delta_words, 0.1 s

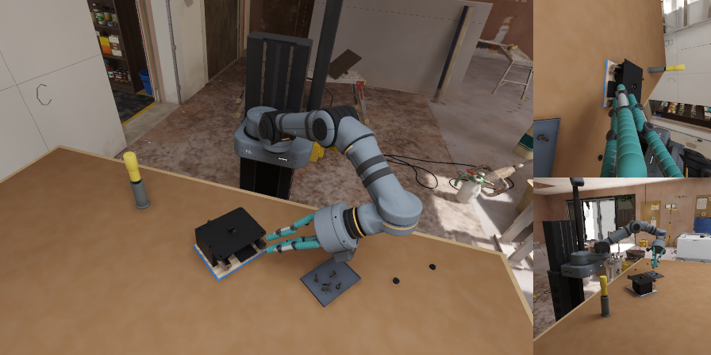R 62 564 437, -75 63 18, -66 -71 -26, 20. Base. Camera 704, 5 63 78, 100 -8 0

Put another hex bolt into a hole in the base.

R right 10 down 1 near 4 tipaway 6 ccw 6 tipright 5 B500500500
